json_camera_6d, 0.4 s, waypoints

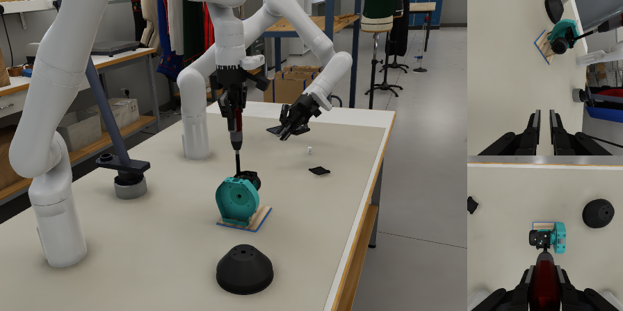R 3 -90 1035, 6 92 39, -40 38 -83, 30. L 167 -76 1333, -64 76 -15, -67 -64 -38, 14. Camera 605, -6 -92 -39
{"right": {"position": [0.003, -0.090, 1.035], "rotation": [0.912, 0.107, -0.396, -0.405, 0.383, -0.830], "gripper": 0.030}, "left": {"position": [0.167, -0.076, 1.333], "rotation": [0.383, 0.144, -0.912, -0.670, -0.637, -0.382], "gripper": 0.014}}

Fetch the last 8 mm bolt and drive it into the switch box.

{"right": {"position": [0.003, -0.092, 1.035], "rotation": [0.912, 0.107, -0.395, -0.404, 0.385, -0.830], "gripper": 0.000}, "left": {"position": [0.201, -0.089, 1.386], "rotation": [0.653, 0.410, -0.637, -0.507, -0.388, -0.770], "gripper": 0.014}}
